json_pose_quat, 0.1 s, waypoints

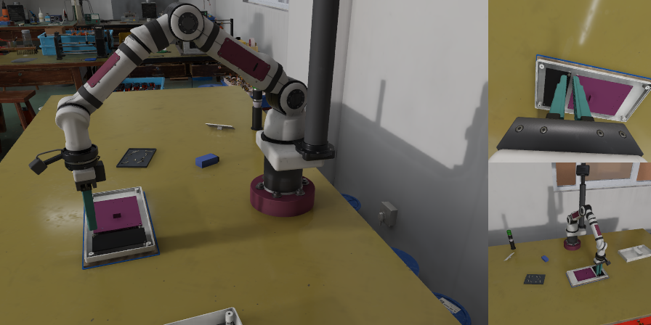R 466 97 818, 0 1 -100, 22 -98 -1, 12. Camera 314 918 1303, -20 -89 -41, -97 22 0
{"arm": {"position": [0.466, 0.097, 0.818], "rotation": [0.003, -0.994, -0.108, -0.003], "gripper": 0.012}}

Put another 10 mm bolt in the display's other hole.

{"arm": {"position": [0.465, 0.098, 0.833], "rotation": [0.003, -0.994, -0.109, -0.003]}}
